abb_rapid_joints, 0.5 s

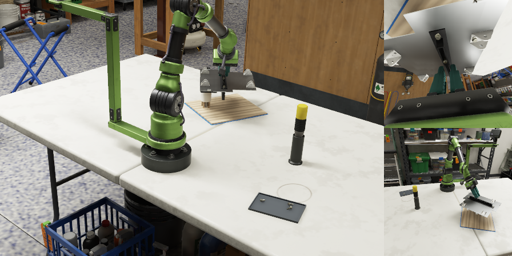R joints -13 14 -8 114 40 35 -81, 462 122 933, 46 39 -80, -64 77 1, 15. Camera -1131 -1054 1618, 69 58 -43, 65 -76 3
MoveAbsJ [-13.1,13.5,-8.3,113.6,40.2,34.6,-81.4], vmax, fine, tool0;
g_MoveTo 14.5;

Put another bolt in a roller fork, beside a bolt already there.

MoveAbsJ [-24.6,21.3,-17.0,95.7,2.2,59.8,-55.7], vmax, fine, tool0;
